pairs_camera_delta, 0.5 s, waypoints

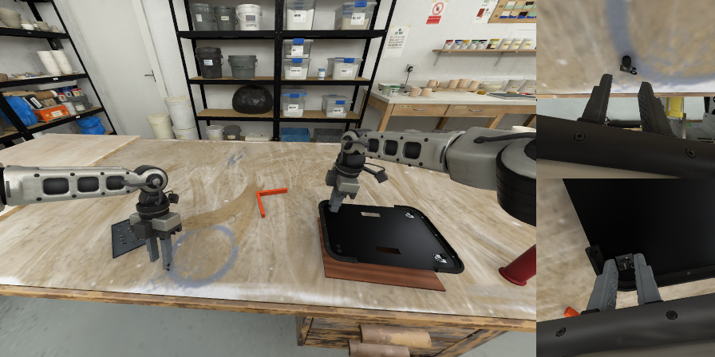R 202 81 565, -8 82 57, -12 56 -82, 20. L -278 204 475, -1 98 22, 96 7 -28, 31. Base. Head 14 34. Camera 482, 0 -83 -56

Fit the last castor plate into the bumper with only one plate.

L: position x=+2 y=+28 z=+8 rotation rx=+0.0 ry=+0.4 rz=+0.3 grip=-1 | base forward=+0 left=+0 turn_left=+0.0
